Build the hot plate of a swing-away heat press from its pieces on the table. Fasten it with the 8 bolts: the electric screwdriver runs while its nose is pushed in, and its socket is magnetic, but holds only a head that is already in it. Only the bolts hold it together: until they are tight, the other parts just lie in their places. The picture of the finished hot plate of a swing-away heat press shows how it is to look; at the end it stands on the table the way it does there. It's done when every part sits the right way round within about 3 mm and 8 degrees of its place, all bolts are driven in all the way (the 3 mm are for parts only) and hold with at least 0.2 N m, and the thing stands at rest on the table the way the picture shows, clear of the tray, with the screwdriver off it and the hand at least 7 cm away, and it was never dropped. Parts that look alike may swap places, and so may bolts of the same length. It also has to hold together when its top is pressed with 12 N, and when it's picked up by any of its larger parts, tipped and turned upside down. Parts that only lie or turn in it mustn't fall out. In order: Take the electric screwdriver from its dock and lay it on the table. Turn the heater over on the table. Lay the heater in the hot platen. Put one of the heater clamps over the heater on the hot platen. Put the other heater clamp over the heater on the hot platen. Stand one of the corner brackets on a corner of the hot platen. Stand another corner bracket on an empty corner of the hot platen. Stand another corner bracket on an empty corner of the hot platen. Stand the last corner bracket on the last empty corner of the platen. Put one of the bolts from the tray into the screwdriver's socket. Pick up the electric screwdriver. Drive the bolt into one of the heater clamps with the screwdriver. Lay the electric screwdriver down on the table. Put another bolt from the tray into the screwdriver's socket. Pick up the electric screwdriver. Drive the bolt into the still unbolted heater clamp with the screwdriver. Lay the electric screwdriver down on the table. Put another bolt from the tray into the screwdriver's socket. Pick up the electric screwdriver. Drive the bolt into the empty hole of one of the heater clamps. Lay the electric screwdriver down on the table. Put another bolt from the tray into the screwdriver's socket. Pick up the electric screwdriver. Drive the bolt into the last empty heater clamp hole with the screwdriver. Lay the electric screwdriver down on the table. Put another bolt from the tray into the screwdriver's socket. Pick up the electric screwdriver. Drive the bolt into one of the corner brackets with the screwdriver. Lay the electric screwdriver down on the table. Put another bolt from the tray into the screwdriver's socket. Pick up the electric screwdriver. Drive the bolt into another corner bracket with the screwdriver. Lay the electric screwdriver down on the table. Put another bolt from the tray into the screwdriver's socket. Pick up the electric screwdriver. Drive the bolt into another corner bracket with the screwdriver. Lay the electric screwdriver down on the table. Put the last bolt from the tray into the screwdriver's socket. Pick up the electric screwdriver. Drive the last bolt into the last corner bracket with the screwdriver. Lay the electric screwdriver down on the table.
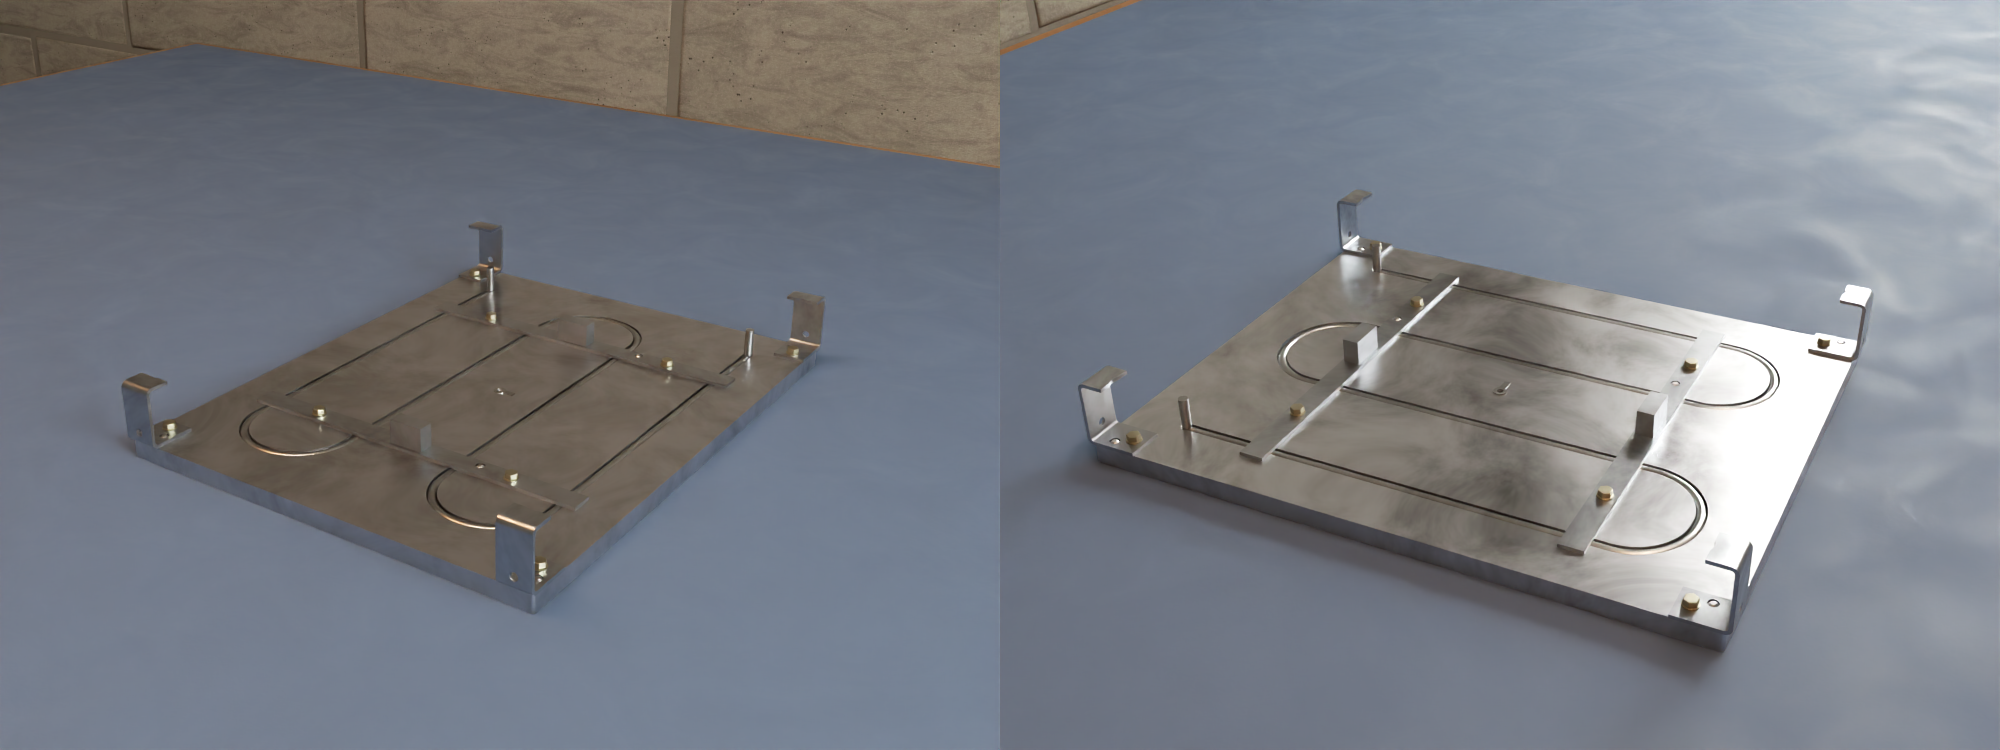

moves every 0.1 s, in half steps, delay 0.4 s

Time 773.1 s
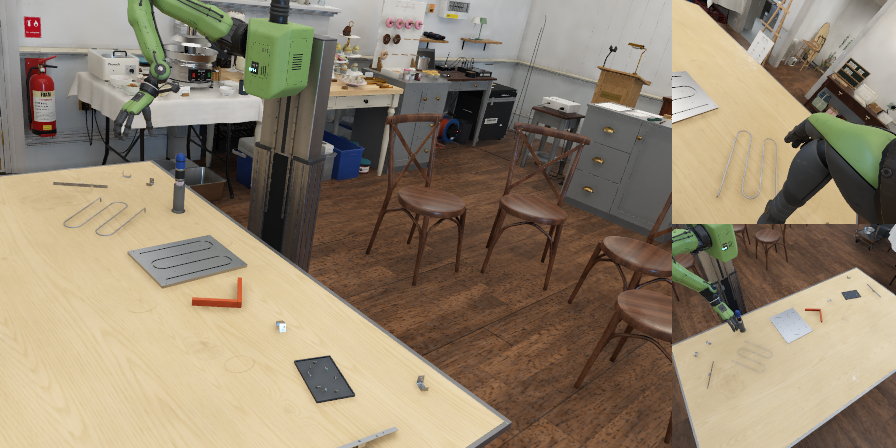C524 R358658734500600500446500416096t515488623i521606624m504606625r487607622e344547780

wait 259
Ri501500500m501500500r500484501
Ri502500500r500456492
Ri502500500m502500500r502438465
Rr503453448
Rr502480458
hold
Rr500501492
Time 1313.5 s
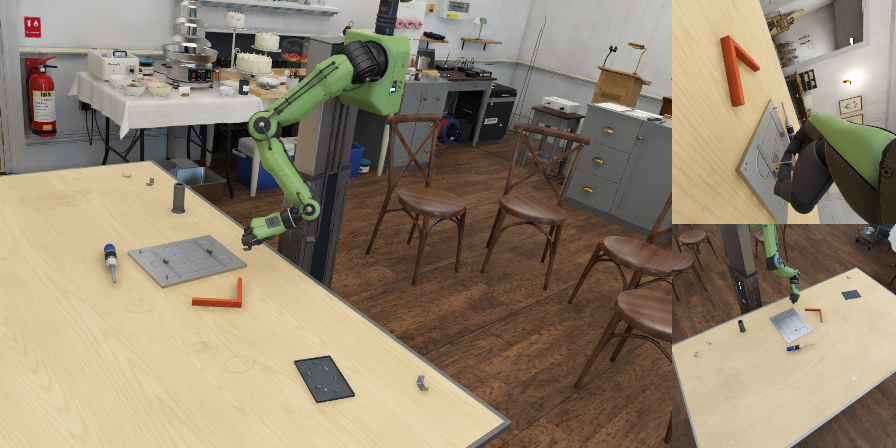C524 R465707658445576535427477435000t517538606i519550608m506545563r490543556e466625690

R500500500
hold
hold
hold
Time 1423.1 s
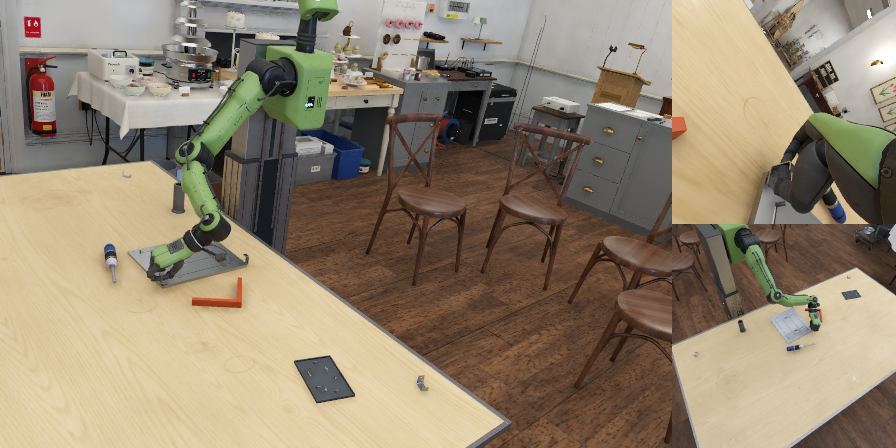C524 R411720610464591520423484438000t518538606i519550608m507545563r490543556e417653680

R502502500500500500500
R504500499
hold
R504500501500500500500
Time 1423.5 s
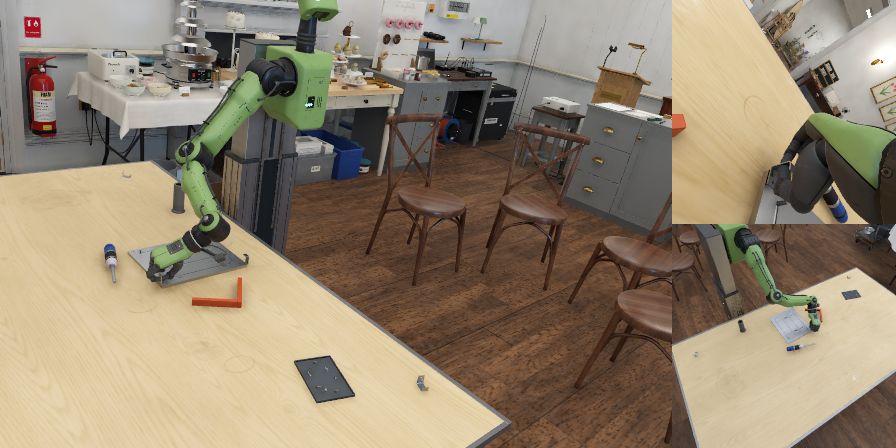C524 R410720610465591520423484438000t518538606i519550608m507545563r490543556e417653680

R504500501
hold
R504502501
R504502501
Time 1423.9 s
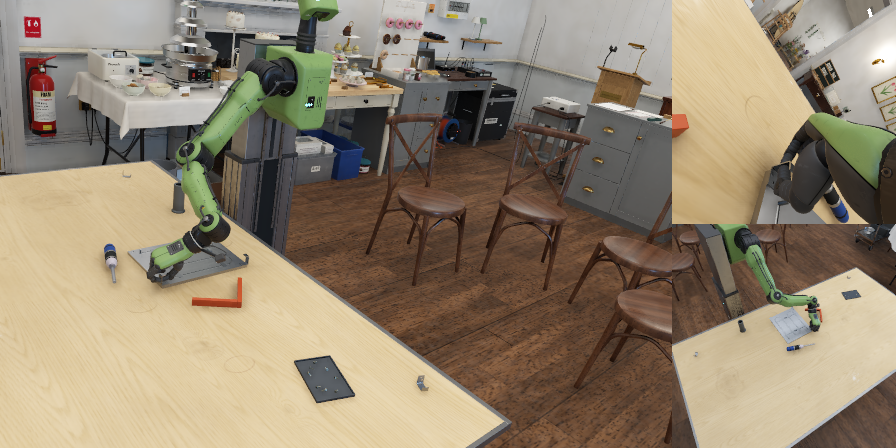C524 R411721610465592520423484438000t518538606i519550608m507545563r490543556e418654680

R504502501500500500500i502491493
hold
hold
hold
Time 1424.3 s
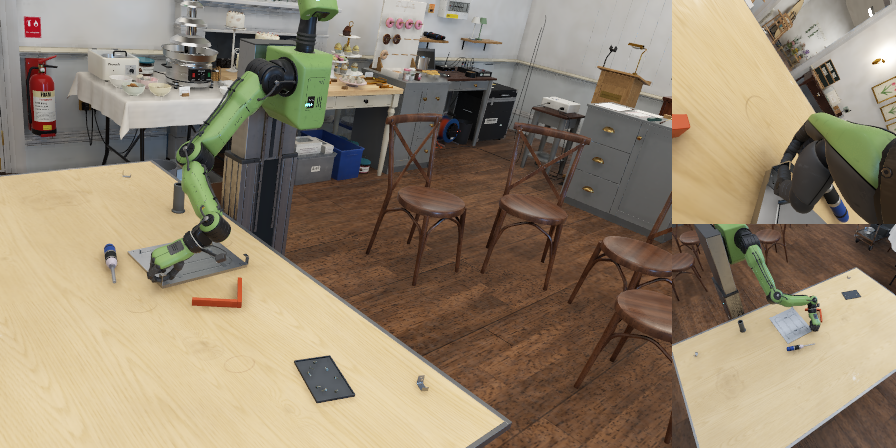C524 R411721610465592520423485438000t518538606i519550608m507545563r490543556e418654680

R498502502
hold
R496500501
hold
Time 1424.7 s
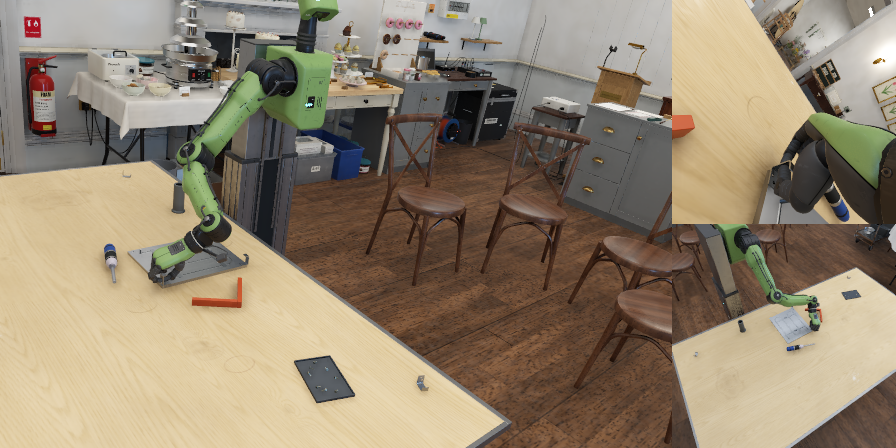C524 R412721610466592520423485438000t518538606i520550608m507545563r490543556e418654680

hold
hold
hold
R500500502
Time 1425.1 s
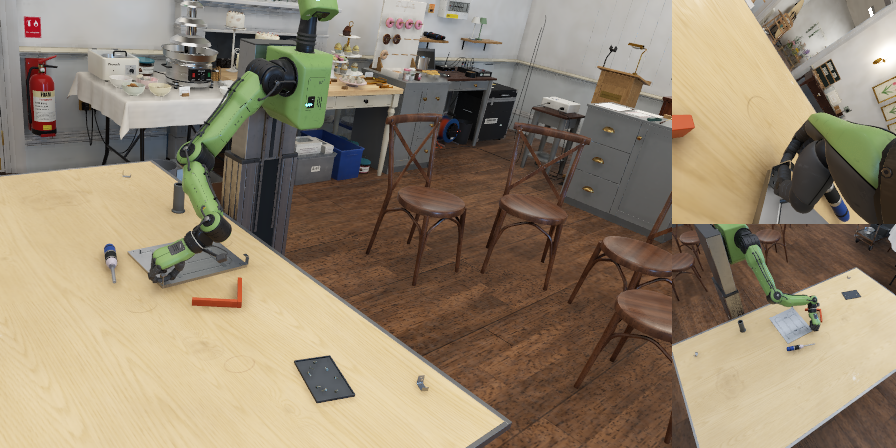C524 R412721610466592520423485438000t518538606i520550608m507545563r490543556e418654680

hold
Rt501507497i501493495
Rt500503499i500497498
Rt500499500i500501500
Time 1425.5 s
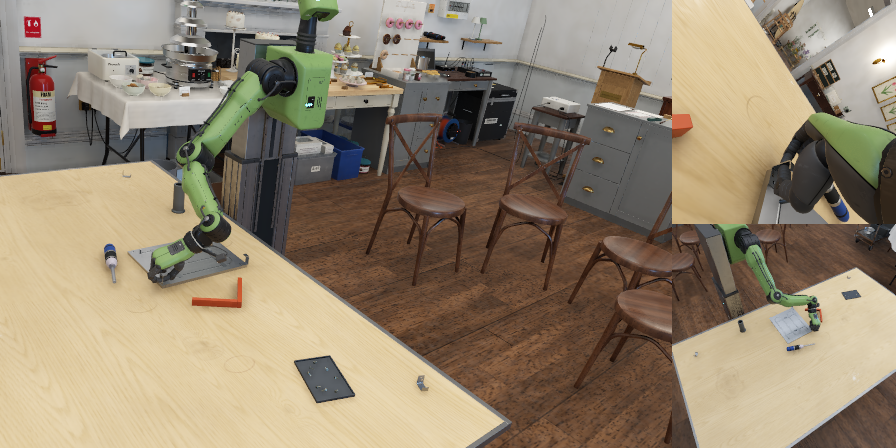C524 R411721610465592520423485438000t518538606i520550608m507545563r490543556e418654680

Rt500498500i499502501
Rt500496500i500503501
Rt500495501i499504500
R500500500t500494501i499508500m500499505r500498504
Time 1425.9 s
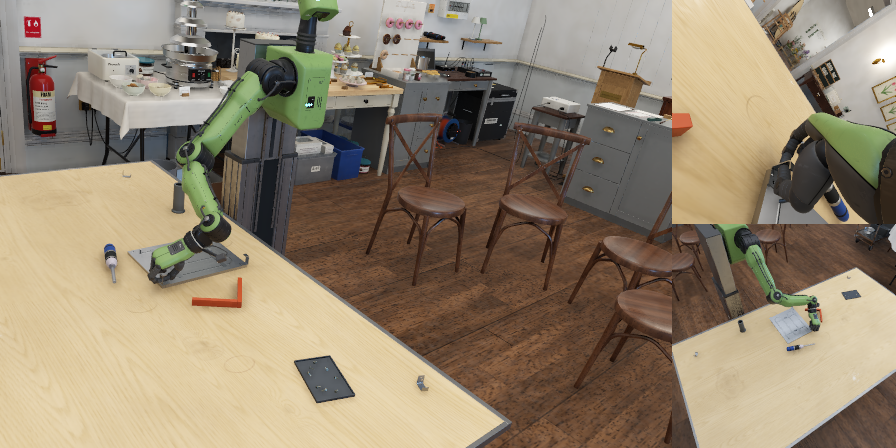C524 R411721611465592520423485438000t518538606i520550608m507545563r490543556e418654680

Rt500498500m500498507r500499505
Rt500501500m500498508r500499505
Rm500500506r500499506
Rt500501500m500501504r500499505
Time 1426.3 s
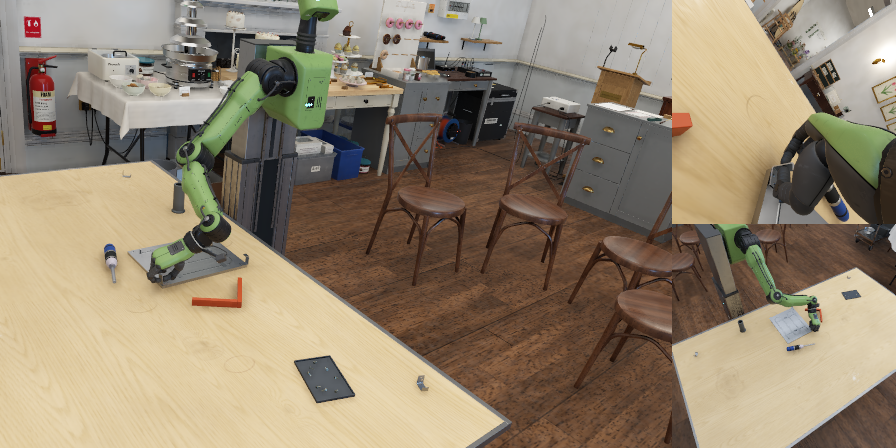C524 R411721611465592520423485438000t518534606i519553608m507545563r490543556e418654680

Ri500500499r500499504
Rm500500502r500500502
hold
Rm499500502
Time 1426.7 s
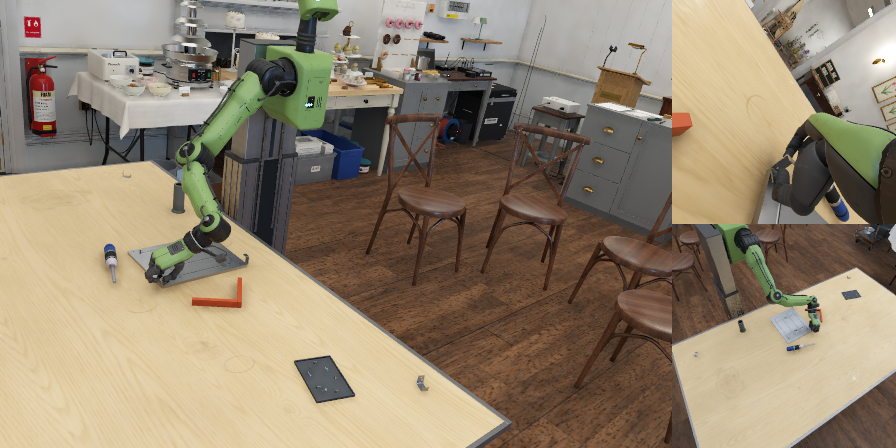C524 R411721611465592520423485438004t518533607i519560608m507543571r490541562e418654680

hold
Ri499500500
hold
hold
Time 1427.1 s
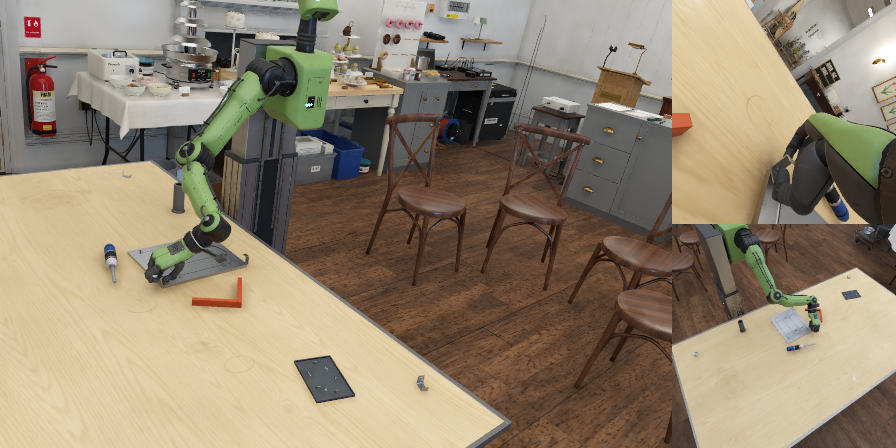C524 R411721611465592520423485438004t518533607i519560608m507543574r490540566e418654680

hold
Ri500499500
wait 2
Rm501500501
hold
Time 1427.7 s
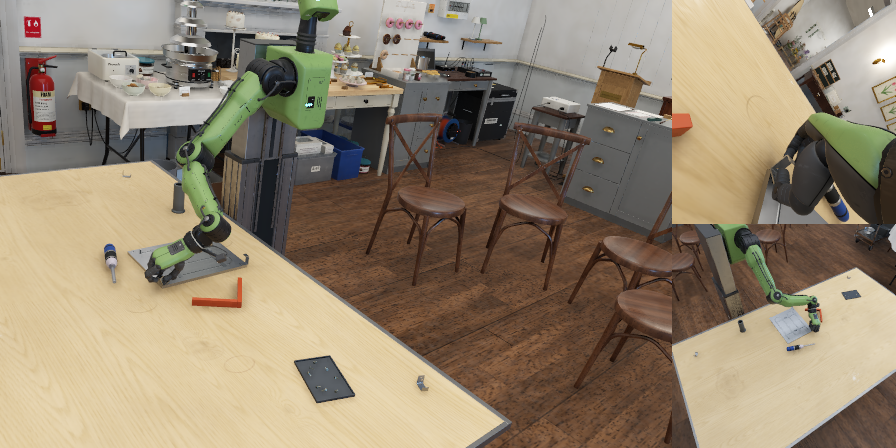C524 R411721611465592520423485438004t518533607i518560608m506543574r490540566e418654680

Ri500499499
hold
hold
hold
Rm499501501
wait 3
Rm500500501
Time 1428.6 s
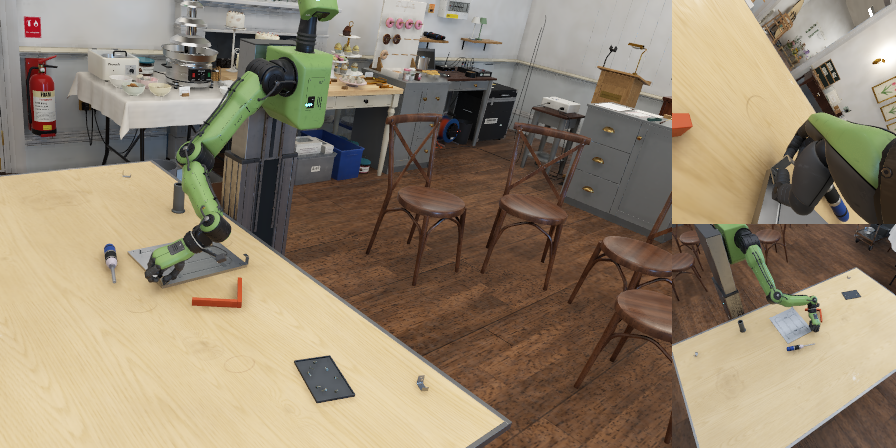C524 R411721611465592520423485438004t518533607i518560608m507543574r490540566e418654680

hold
hold
hold
hold
hold
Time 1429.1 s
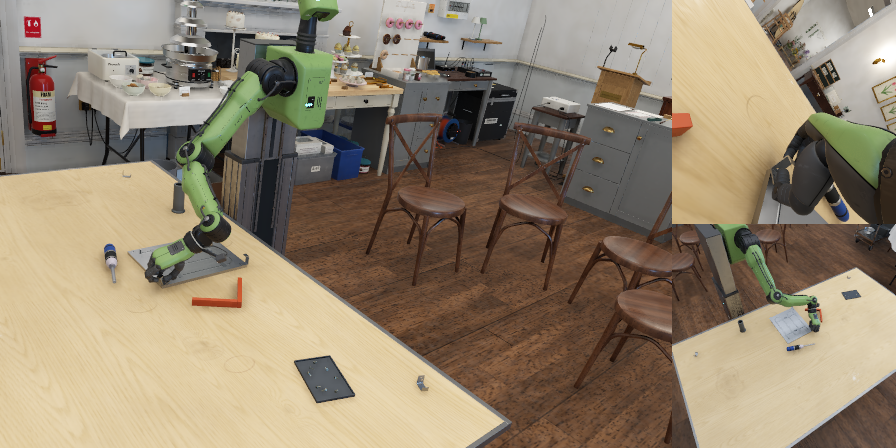C524 R411721611465592520423485438004t518533607i518560607m506544575r490540566e418654680

Rm500499501
hold
hold
hold
Rm500501500
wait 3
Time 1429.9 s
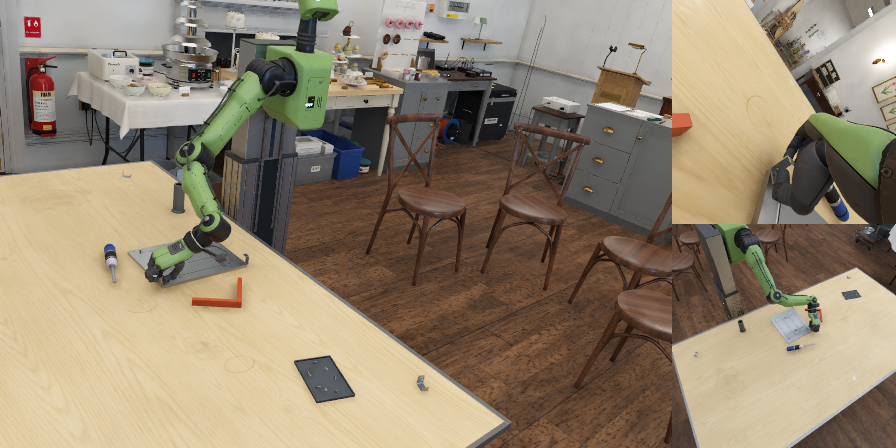C524 R411721611465592520423485438003t518533607i518560607m506543575r490540566e418654680

hold
hold
Rm500499500
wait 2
Ri500500501
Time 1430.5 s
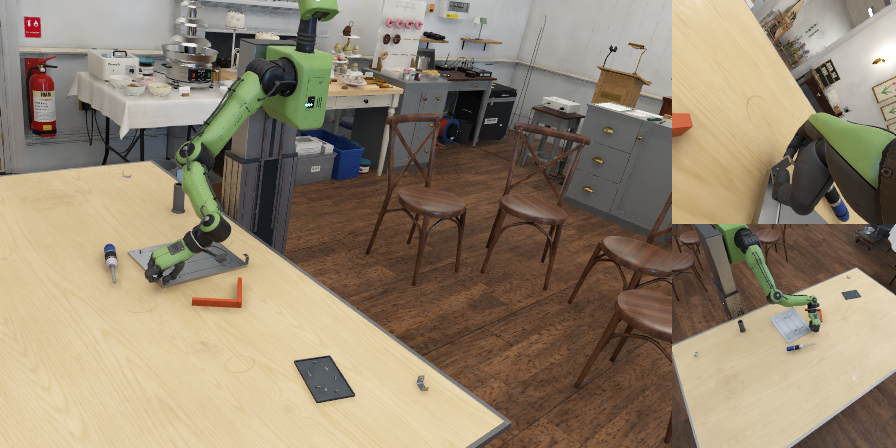C524 R411721611466592520423485438004t518534607i518560607m506544574r490540566e418654680

hold
hold
Rm500500501
hold
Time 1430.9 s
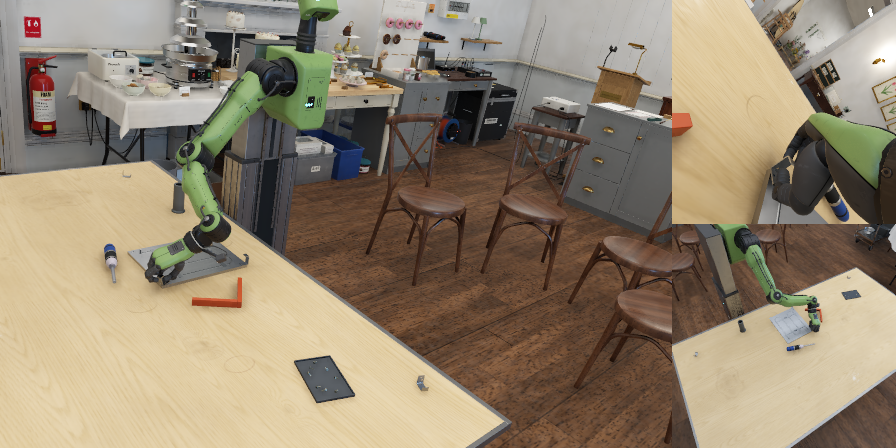C524 R411721611465592520423485438003t518534607i518560607m506543574r490540566e418654680

Rm500501501
hold
Rt500502500i500497500
Rt500505500i501494500
hold
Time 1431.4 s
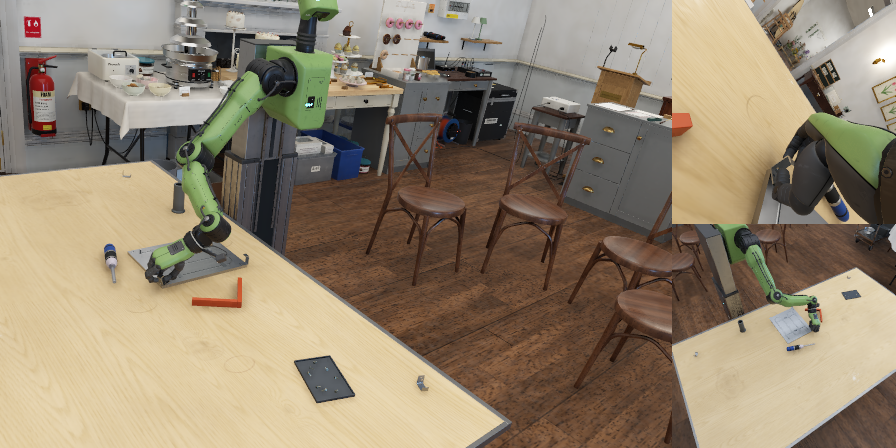C524 R411721611465592520423485438003t518534607i518560608m506543574r490540566e418654680

Ri501494499
Ri500496499
Rt500501500i500499500
Rt500500498i500498498m500500499
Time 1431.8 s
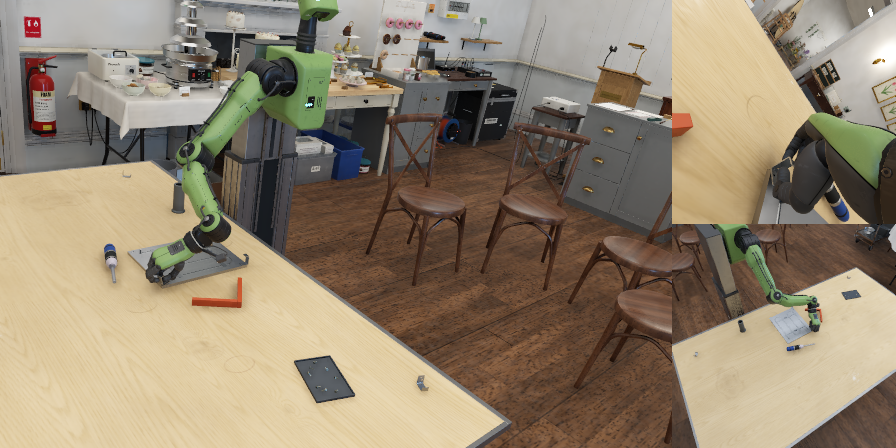C524 R411721611466592520423485438000t518537607i519556609m506544575r490540566e418654680

Rt500503496i501494496m500500497r500500497
Rt501507495i502491495
Ri501493496m500500497r500500497
Rt501508496i501492496m500500497r500500497
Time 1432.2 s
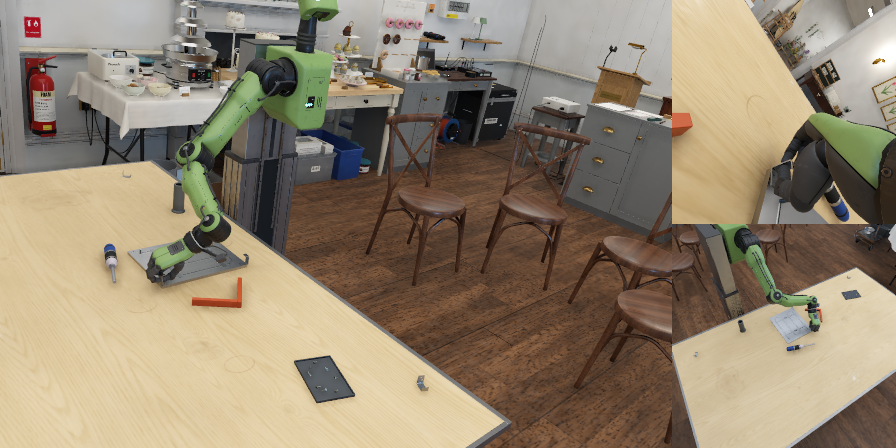C524 R411721611465592520423485438000t518538607i519553608m506544575r490540566e418654680

Rt501509496m500500497
Ri501492496m500500497r500500497
Rm500500497r500500497
Rm500500497
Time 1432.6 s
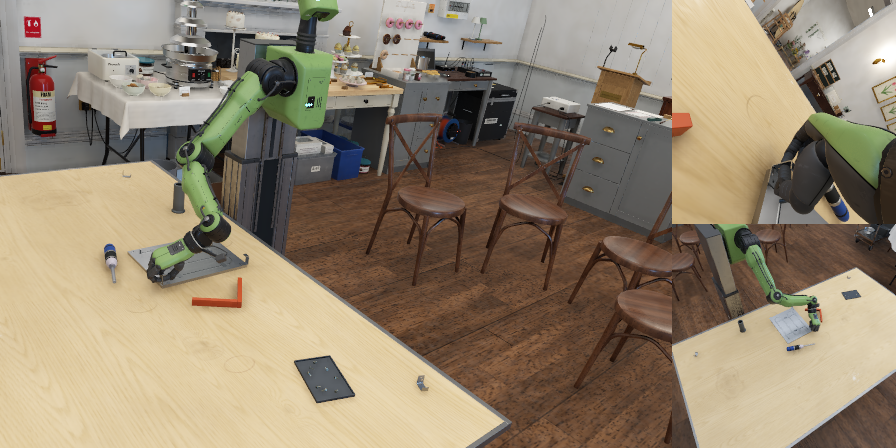C524 R411721611465592520423485438000t518538605i519551607m506544571r490540563e418654680

Ri500492495m500500497r500501497
Rt502509496m500500497
hold
Rt503509495m500501498r500501499
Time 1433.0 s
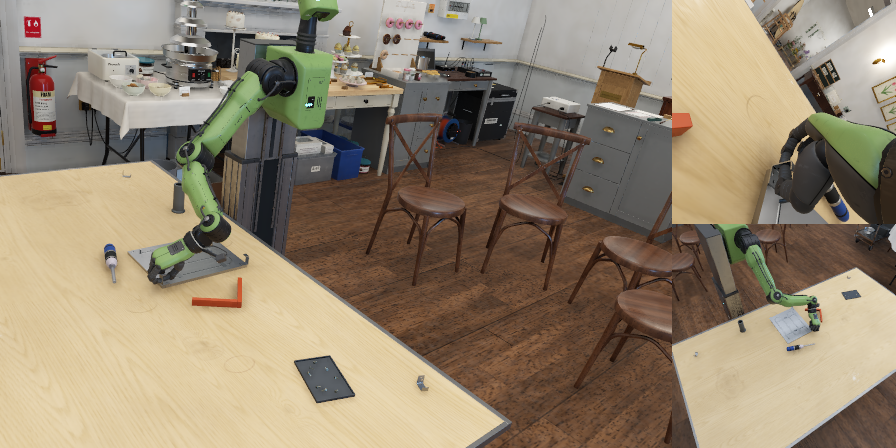C524 R411721611465592520423485438000t517539606i521550608m506544567r490540559e418654680

Rr500502499
hold
R500496502
R502492502500500502500
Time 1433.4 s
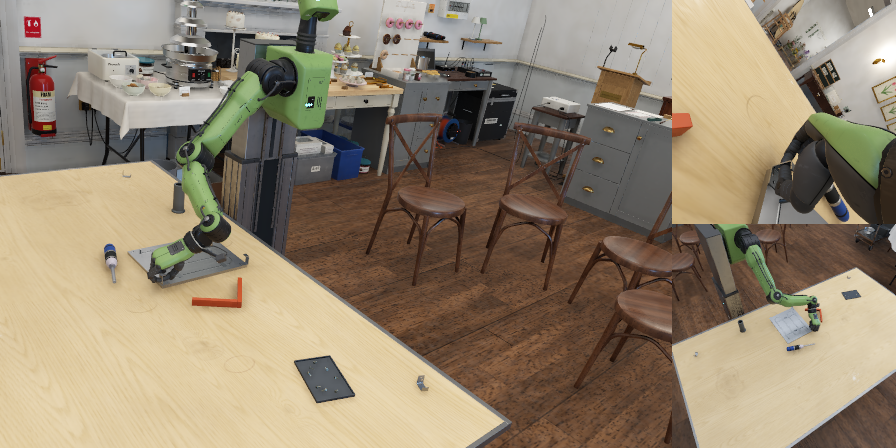C524 R411721611465592520423485438000t517539606i519551608m507544564r490541556e418654680

R500490502
R502490500500500502500
R502492500
hold
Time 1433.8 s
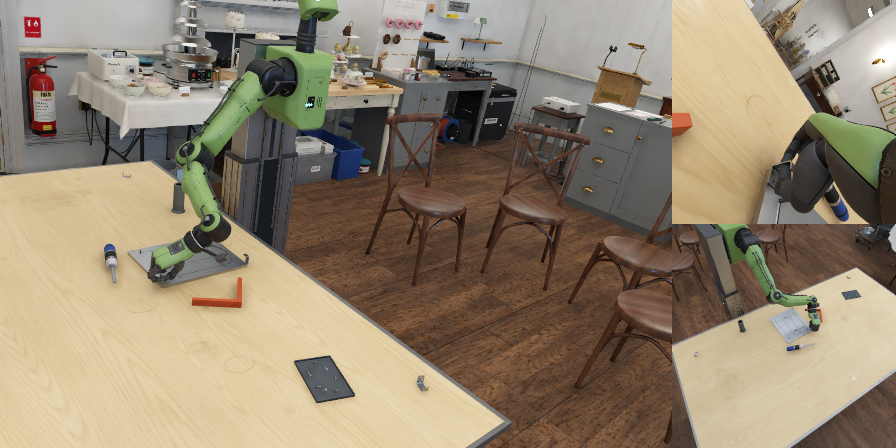C524 R411720611465592520423484438000t517539606i519550608m507545563r490543556e418654680

hold
hold
hold
hold
